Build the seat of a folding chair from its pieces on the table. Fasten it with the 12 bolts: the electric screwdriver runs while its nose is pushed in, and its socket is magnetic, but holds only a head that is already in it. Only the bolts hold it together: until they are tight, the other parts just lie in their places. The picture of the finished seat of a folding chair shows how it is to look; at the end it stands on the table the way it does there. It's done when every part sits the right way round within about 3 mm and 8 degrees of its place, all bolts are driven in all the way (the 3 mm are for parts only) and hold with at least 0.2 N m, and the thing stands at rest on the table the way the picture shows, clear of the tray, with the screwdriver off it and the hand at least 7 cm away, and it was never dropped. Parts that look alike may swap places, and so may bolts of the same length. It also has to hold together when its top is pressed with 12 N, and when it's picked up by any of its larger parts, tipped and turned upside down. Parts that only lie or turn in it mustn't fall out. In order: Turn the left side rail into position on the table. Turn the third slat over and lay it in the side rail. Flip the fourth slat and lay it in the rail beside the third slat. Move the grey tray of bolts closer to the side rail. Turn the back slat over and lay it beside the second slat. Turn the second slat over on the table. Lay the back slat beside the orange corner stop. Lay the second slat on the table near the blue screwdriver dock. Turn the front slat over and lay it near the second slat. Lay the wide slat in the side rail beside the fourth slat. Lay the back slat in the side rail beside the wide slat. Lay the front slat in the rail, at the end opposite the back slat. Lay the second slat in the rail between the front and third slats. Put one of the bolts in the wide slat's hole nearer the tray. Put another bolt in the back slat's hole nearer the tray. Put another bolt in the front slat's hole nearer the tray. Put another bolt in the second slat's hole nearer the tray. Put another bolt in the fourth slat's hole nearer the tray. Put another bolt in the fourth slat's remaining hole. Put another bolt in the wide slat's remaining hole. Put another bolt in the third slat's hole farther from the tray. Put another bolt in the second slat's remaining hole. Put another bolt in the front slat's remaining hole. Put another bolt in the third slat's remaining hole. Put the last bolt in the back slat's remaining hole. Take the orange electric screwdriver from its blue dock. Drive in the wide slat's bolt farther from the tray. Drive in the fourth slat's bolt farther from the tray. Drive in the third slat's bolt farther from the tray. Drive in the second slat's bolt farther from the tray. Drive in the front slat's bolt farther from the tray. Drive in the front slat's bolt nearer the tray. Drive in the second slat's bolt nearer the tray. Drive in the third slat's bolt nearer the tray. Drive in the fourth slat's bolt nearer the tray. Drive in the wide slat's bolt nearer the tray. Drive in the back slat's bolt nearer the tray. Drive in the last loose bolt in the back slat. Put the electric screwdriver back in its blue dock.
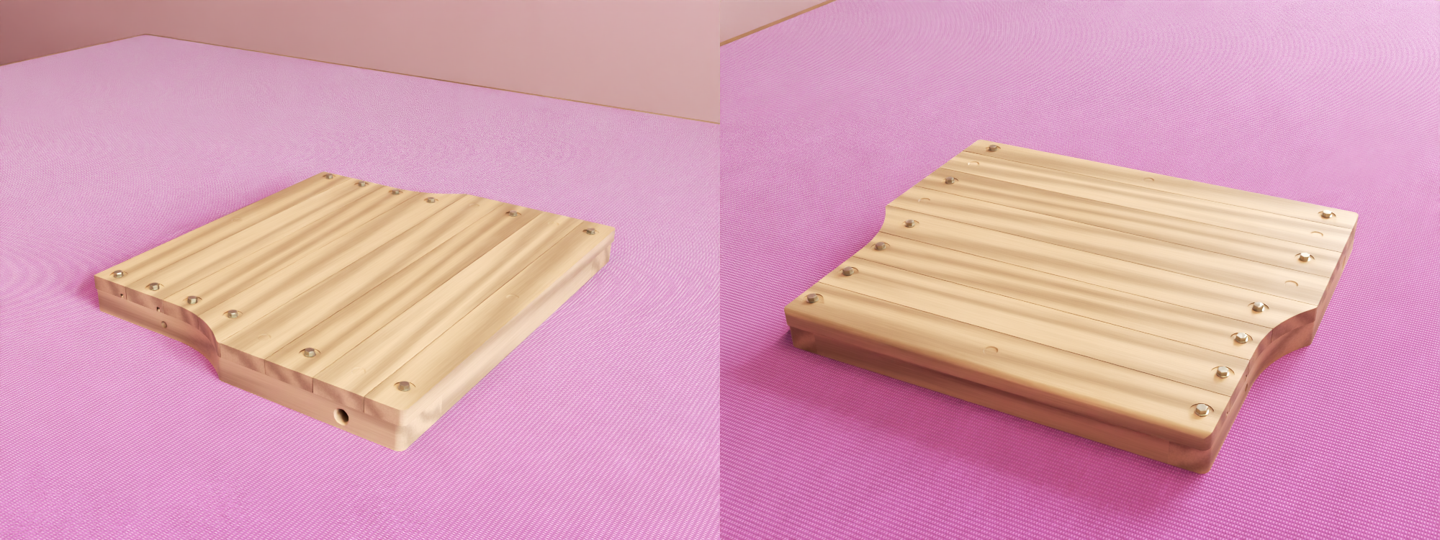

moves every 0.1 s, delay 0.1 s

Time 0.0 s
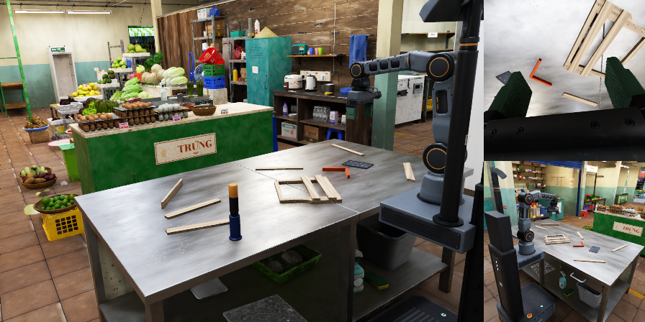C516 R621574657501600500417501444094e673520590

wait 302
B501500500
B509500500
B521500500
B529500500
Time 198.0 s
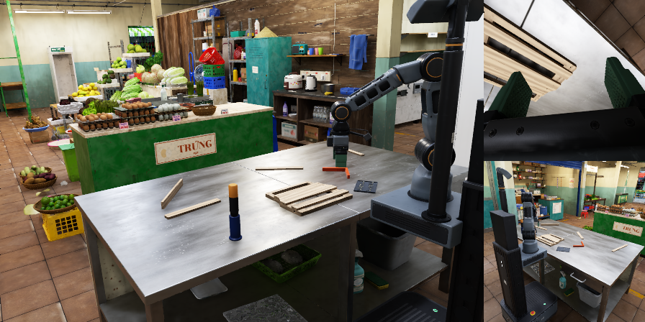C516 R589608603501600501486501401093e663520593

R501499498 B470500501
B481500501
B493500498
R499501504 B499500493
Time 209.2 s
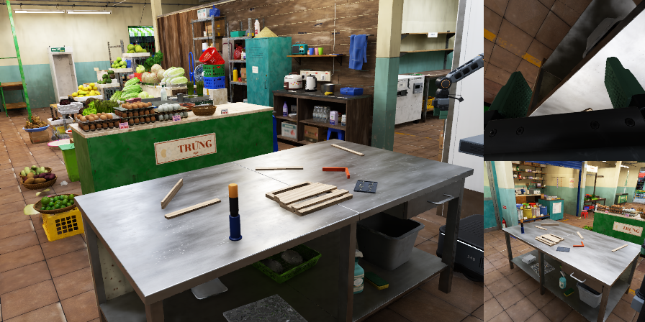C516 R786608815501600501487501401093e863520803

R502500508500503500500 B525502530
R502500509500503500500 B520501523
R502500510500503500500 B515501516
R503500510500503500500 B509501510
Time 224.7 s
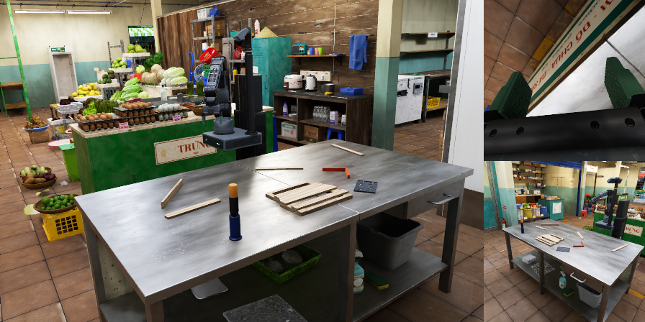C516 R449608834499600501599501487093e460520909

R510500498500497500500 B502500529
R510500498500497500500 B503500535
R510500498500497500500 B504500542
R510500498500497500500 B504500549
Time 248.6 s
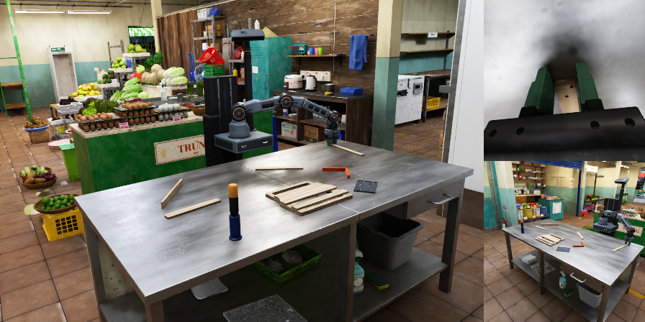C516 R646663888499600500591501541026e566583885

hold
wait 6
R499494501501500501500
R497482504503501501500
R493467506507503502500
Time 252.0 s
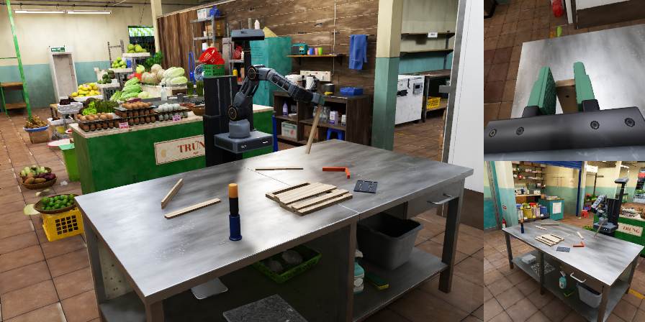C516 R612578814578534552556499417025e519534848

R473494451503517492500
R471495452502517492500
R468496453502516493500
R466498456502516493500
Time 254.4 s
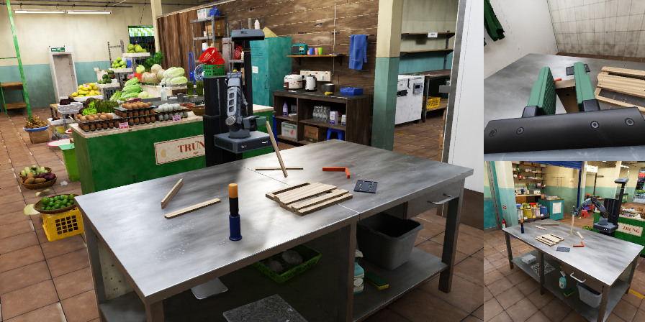C516 R526590742589489457456499410025e485541829

R454527523511499522500
R457531523512499524500
R458534523513500525500
R460537522514500526500
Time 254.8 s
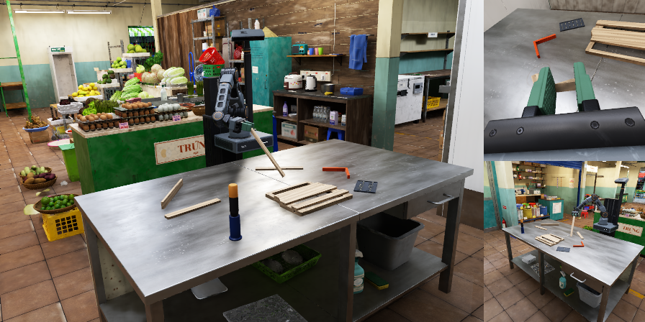C516 R506601752588523458457499410025e478535836

R463541519514500527500
R467544516514500527500
R470545514514500527500
R474547511514500527500
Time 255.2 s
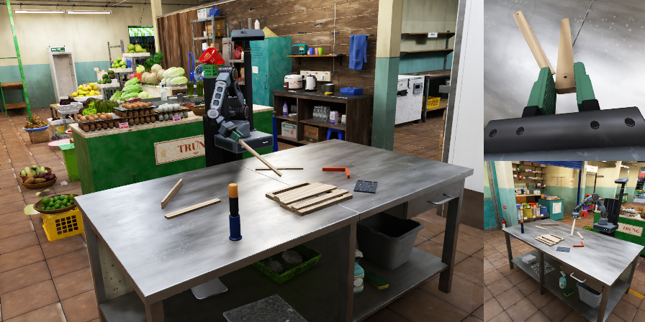C516 R490618760571561466457500410025e475534839

R479548510514500526500
R483549509514500526500
R487550507514500527500
R491546505512500525500
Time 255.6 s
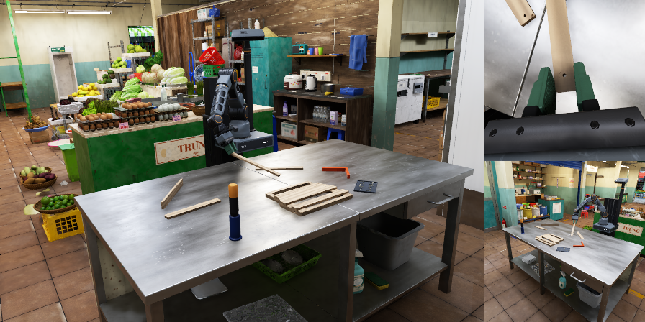C516 R480639765542589481457501410025e476537834

R494539503510500521500
R496531502509500517500
R498523500507500514500
R500517500505500510500
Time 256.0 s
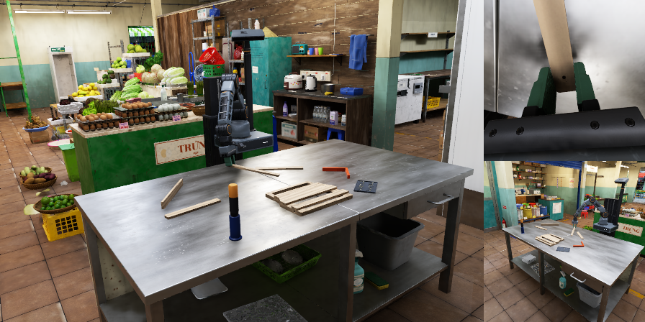C516 R476656766512599495457501410025e480544826

R501513500503500508500
R501510501502500505500
R501505500501500503500
hold
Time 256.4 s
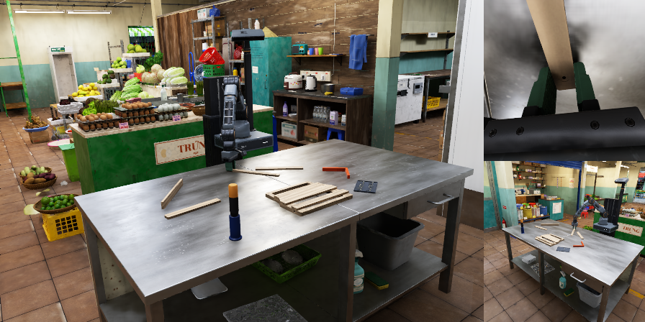C516 R476661766501600499457500410025e482548822

hold
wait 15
R501503500501500500514
R501503500501500500513
hold
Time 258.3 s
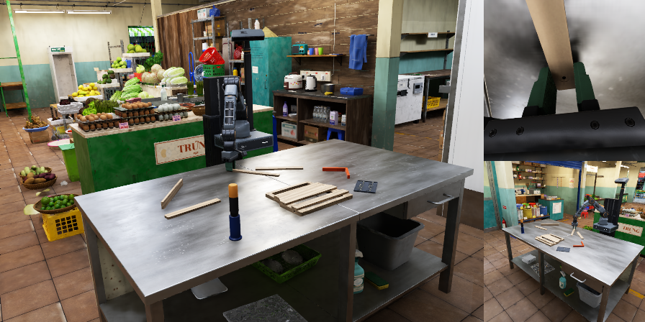C516 R476661766500600500457500410025e482548822

hold
R500500500
hold
R501498500500500500518
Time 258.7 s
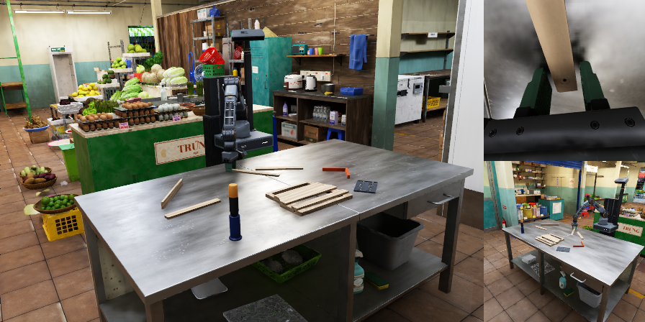C516 R477662766500600501457500410038e483549822

R504489500
R511479500500499500500
R528478500500497500500
R544484500500495500500
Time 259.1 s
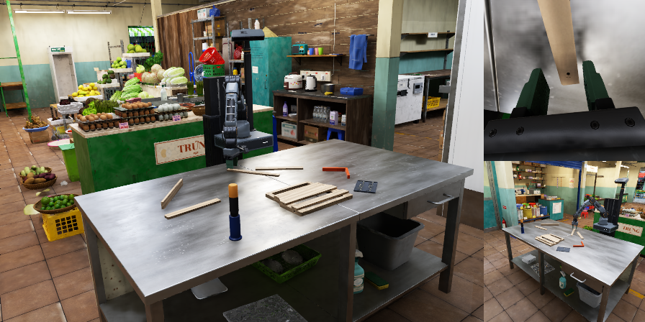C516 R480656766500600500458500409049e484546824

R552492499500494500500
R553496498500494500500
R554497498500494500500
R555497498500493499500
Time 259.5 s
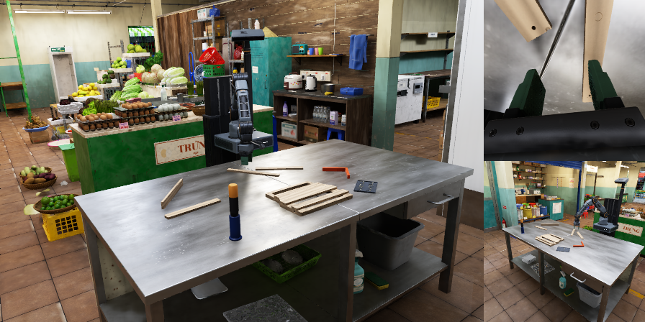C516 R502653766499600500466500406056e494543826

R555498498500493499500
R555500498500494499500
R555499499500494500500
R555498499500494500500
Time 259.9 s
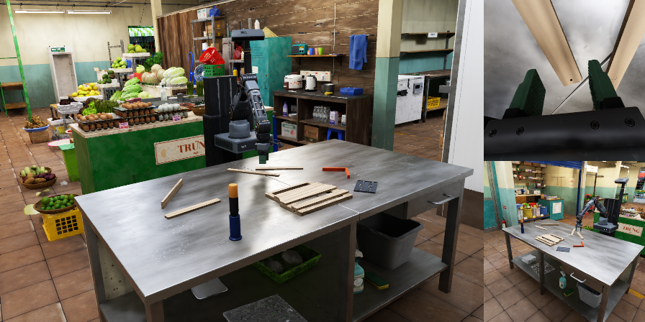C516 R526652766499600500475500403056e506545826

R555497499500494499500
R554497498500494499500
R554497498500494500500
R554498499500493500500
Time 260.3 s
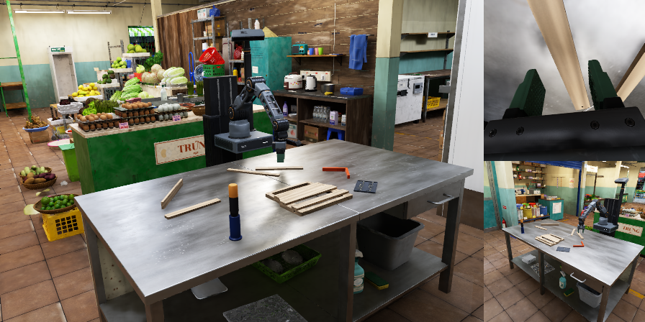C516 R550650766499600500484500401056e517550827

R551498499500494499500
R544500499500495499500
R529506499
R515510499500498500500
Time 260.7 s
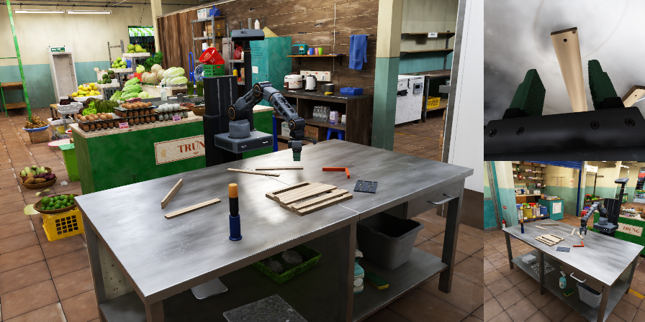C516 R571650766499600500492500400056e527558827

R505507499
hold
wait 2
R500500500
hold
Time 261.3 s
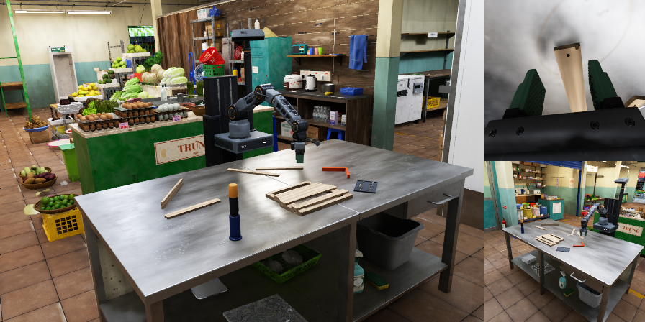C516 R573653766499600500494500400056e530562826

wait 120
R503503499500500500492
R508509496
R513515495500499500500
R514520496
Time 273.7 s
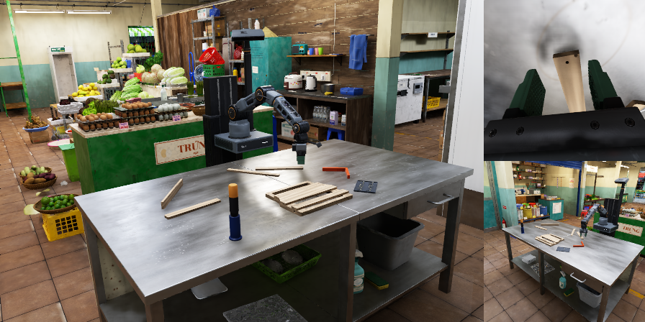C516 R575655765499600500494500400056e531564825

R511519498
R506514499
R502507499
R500503500
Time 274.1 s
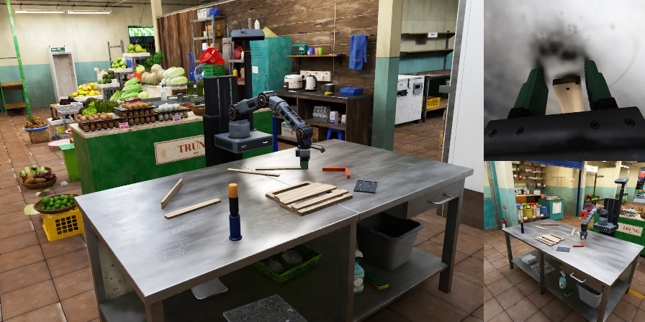C516 R579662764499600500494500400048e534572823

R499501500
R499500500500499500500
hold
hold
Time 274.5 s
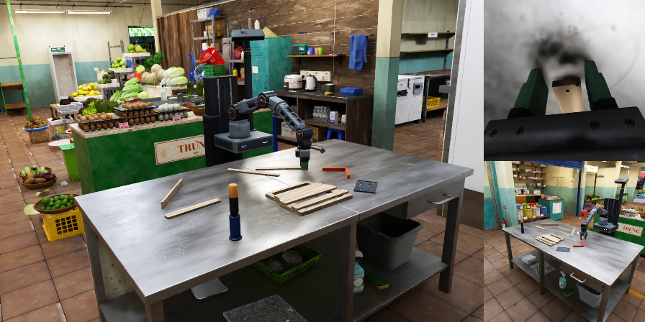C516 R579663764499600500495500400048e534573823

hold
R500500500500500500460
R500500500500500500460
R500500500500500500460
R500500500500500500460
R500500500500500500463
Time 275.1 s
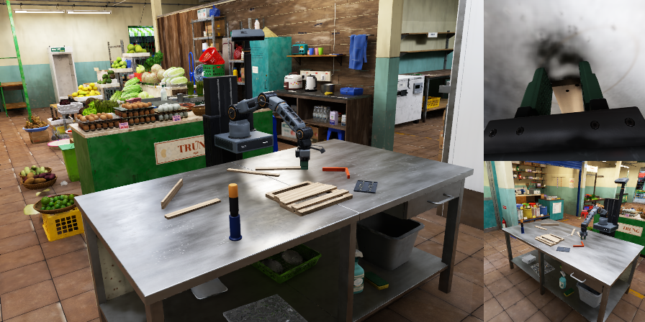C516 R579663764499600500495500400034e534573823

hold
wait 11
R502495500500500498500
R507484499500501496500
R513470498499501492500
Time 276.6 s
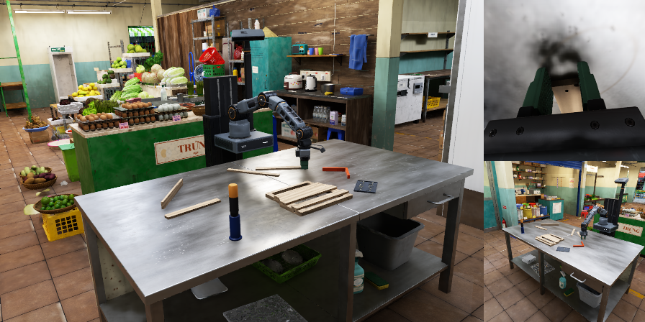C516 R580661764501600500495500400033e534572823

R519458499499501488500
R522451499498502484500
R523450497498502482500
R522450496498503481500
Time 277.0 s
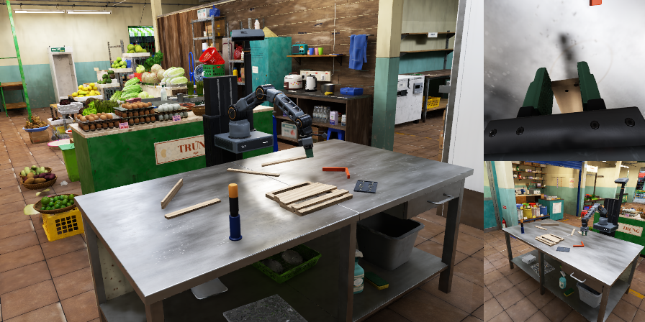C516 R588643764521598498493499400033e531562827

R522450496498504480500
R519448495497505479500
R515446493496506478500
R509446491496507477500
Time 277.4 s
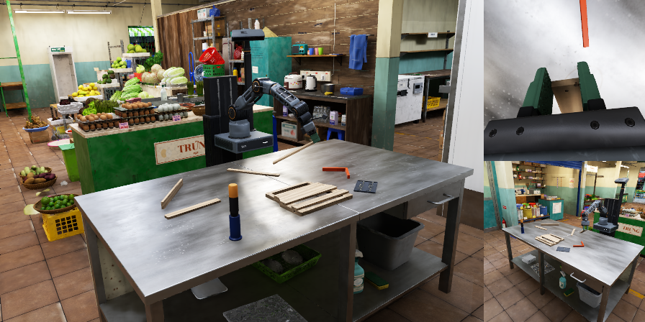C516 R597621762550586492486499401033e526552831

R502448489495509476500
R496453488494510476500
R491459487493511477500
R487467488493511479500
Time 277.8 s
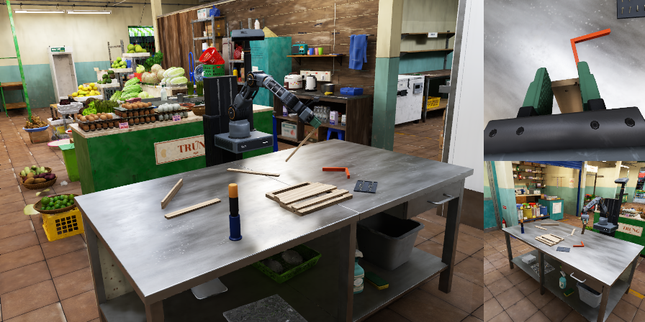C516 R598599757575562478473500404033e519542836

R483475489493510482500
R481480490493509484500
R479484490492509485500
R476487491492510485500
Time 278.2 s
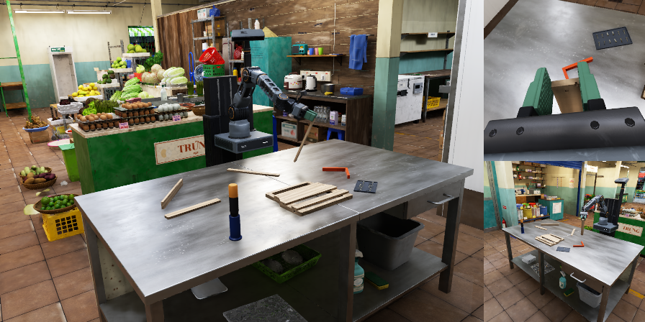C516 R591589753585537461459499409033e512536840

R473491492491511484500
R468495494489511483500
R461500495487512482500
R458507496486512482500
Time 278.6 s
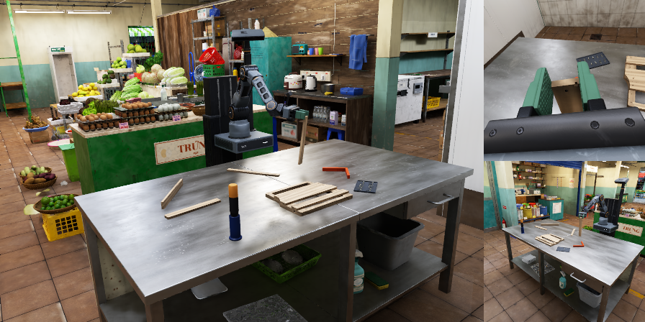C516 R578585749583509445445499417033e508534841

R460516499486511483500
R468521501487509486500
R480522501491505490500
R489518503496502495500
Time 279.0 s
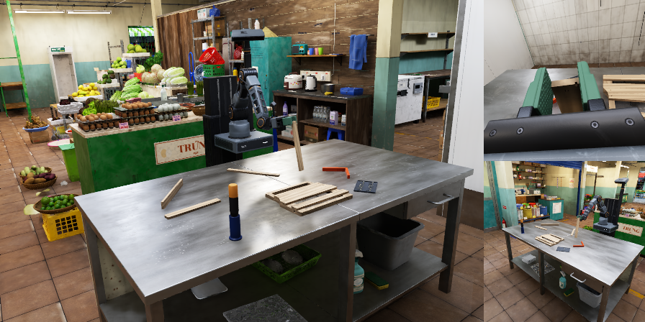C516 R562592749572479434433499426033e506538835

R490510509500501500500
R485505516504500504500
R477507524508499508500
R471513529512499512500
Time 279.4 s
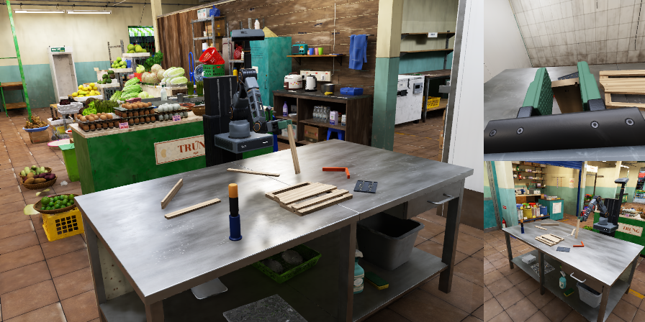C516 R556597754572481433432499427033e505538834

R467518532515500515500
R466523533517500517500
R465528533519500519500
R467532531521500521500
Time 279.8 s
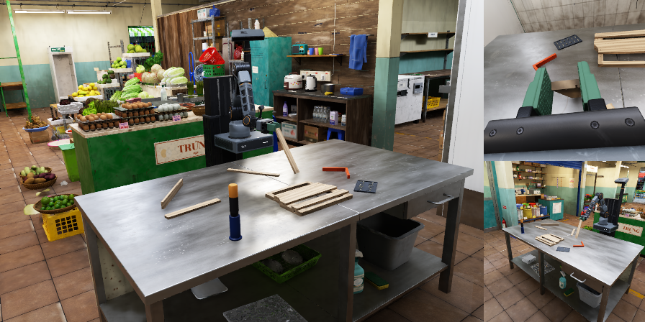C516 R542605767573512433432499427034e497529845

R471534529521500521500
R475536526521500521500
R478537523521500521500
R480538520520500521500
